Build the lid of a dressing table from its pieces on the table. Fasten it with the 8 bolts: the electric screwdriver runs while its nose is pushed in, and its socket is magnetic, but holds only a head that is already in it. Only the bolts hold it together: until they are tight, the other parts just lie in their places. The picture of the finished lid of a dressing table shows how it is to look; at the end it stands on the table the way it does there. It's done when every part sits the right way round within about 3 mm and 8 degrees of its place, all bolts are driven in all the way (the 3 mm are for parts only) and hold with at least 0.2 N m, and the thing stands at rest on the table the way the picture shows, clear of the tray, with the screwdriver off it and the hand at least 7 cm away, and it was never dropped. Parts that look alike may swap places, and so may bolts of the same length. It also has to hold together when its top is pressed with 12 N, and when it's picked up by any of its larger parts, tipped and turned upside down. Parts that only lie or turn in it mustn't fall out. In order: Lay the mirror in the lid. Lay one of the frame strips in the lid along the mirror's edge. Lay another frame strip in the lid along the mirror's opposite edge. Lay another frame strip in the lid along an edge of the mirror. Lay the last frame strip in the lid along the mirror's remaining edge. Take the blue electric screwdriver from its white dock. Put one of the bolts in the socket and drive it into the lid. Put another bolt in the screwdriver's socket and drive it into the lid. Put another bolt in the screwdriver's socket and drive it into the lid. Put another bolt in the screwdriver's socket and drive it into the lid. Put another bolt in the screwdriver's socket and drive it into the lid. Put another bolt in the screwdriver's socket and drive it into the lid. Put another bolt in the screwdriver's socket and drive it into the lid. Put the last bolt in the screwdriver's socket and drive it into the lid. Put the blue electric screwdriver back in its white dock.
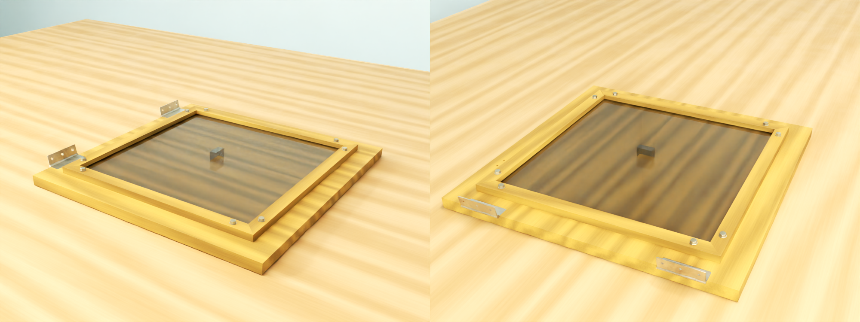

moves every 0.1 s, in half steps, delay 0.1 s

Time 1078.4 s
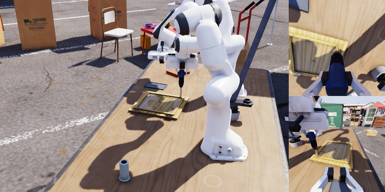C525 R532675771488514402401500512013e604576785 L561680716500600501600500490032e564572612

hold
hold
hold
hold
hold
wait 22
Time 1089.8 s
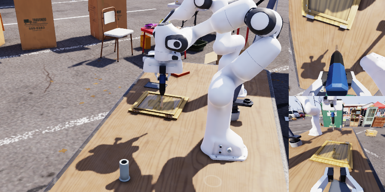C525 R532675771488514402401500512013e604576785 L524654625500600502600500494032e628568573

L458484403499474498500
L454488400500466500500
L455492395498458501500
L456498395498452501500
L456502395497448499500
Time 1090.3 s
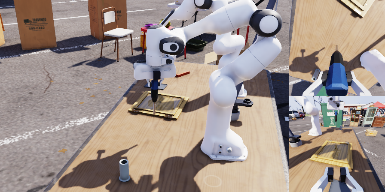C525 R532675771488514402401500512013e604576785 L513652599499600503597500526032e628568579

L456504395497446499500e464486537
L457504396498444501500
L458502398498444501500
L458502398498446501500
L455500395498446501500
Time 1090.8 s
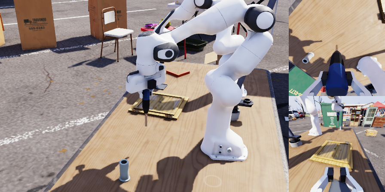C525 R532675771488514402401500512013e604576785 L502653573499600502573499569032e616564586

L456500395498446501500
L455498397500446500500
L457498401500446500500
L460502398498446501500
L461502395498446501500
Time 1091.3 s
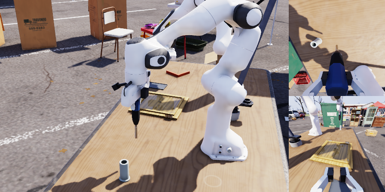C525 R532675771488514402401500512013e604576785 L492653546498600501532499595032e598560582

L460500393498446501500
L461502399500450500500
L463504414500456500500
L471514434498466501500
L481526460498480501500
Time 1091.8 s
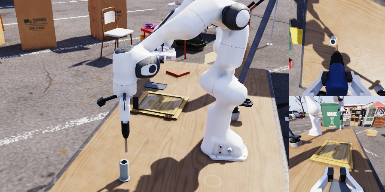C525 R532675771489514402401500512013e604576785 L483655523498600501490499600032e583560574

L490538482498490501500
L495546498
L499548503
L502552504
L500550500500500500500
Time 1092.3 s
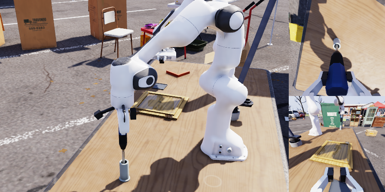C525 R532675771489514402401500512013e604576785 L481667521498600500486500599032e576561570

L499550498
L498546496
L499538498
L502528499
L503520501
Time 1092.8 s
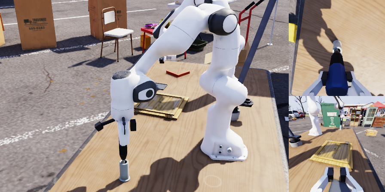C525 R532675771489514402401500512013e604576785 L481678521498600500486500599032e570563566

L501518502
L501516502
L500516500
L500514500
L500510500
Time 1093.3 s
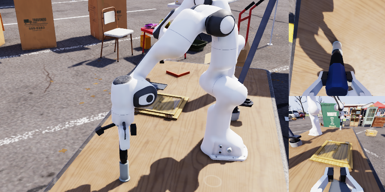C525 R532675771488514402401500512013e604576785 L482683521498600500486499599032e567564565

hold
L499500498
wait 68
L499502498498500501528
hold
hold
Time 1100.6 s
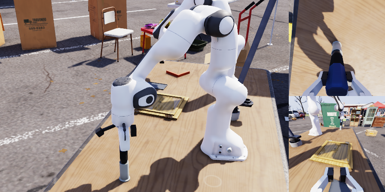C525 R532675771488514402401500512013e604576785 L481683521498600500486499599039e567564565

hold
hold
hold
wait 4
L500496500
L501486502
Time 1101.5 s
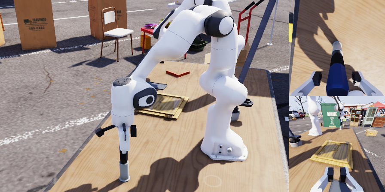C525 R532675771488514402401500512013e604576785 L482684521498600500486500599060e567564565

L501470502
L499452503
L496438502
L498432501
L500432500
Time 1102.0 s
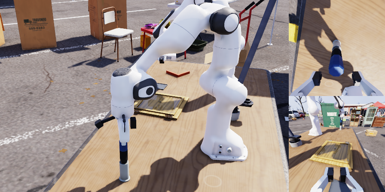C525 R532675771488514402401500512013e604576785 L481671521498600500486500599060e574561569

L500432500
L500436500
L500450500
L501466502
L501484502
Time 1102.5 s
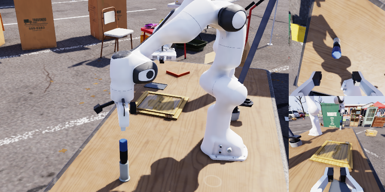C525 R532675771488514402401500512013e604576785 L482657521498600500486500599060e581560572

hold
hold
hold
hold
hold
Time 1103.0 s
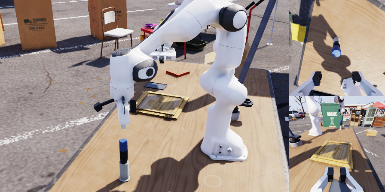C525 R532675771489514402401500512013e604576785 L481656521498600500486500599060e581560572

hold
hold
hold
hold
hold
